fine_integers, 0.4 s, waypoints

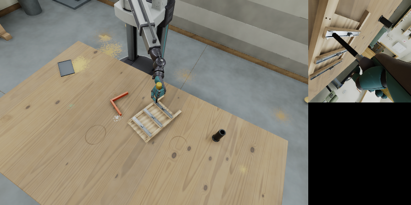R 628 516 144, 98 -17 -13, 13 96 -23, 0, tips 36 64 103, 19 31 73, 5 29 74, -8 26 68, -20 28 67. Base. Camera 1118 742 943, -50 -21 -84, -49 87 7
62823,51591,14417,-587,17112,-3030,0,3593,6392,10251,1879,3119,7349,547,2853,7369,-844,2603,6831,-1998,2764,6669,0,0,0

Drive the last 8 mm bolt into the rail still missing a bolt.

62836,51607,14450,-582,17158,-3021,0,3412,6513,10132,1965,3014,6748,548,2954,7370,-800,2703,5931,-1798,2863,5265,1,-17,-2
